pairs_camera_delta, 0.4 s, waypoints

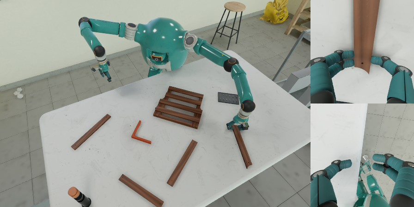R -355 -184 1387, 1 64 77, -60 -61 52, 44, tips 0 -31 130, 12 30 131, -12 30 131. L 524 166 1241, 1 64 76, -100 4 -2, 33, tips 0 26 130, 12 -24 131, -12 -24 131. Base. Camera 1065, -1 -64 -77

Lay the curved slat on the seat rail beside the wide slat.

R: position x=+0 y=+0 z=+0 grip=+1 thumb thumb_x=+0 thumb_y=+0 thumb_z=+0 index index_x=+0 index_y=-1 index_z=+0 middle middle_x=+0 middle_y=+0 middle_z=+0 | L: position x=+0 y=+1 z=+1 grip=-17 thumb thumb_x=+0 thumb_y=-16 thumb_z=-8 index index_x=+0 index_y=+14 index_z=-6 middle middle_x=+0 middle_y=+14 middle_z=-6 | base forward=+0 left=+0 turn_left=+0.0
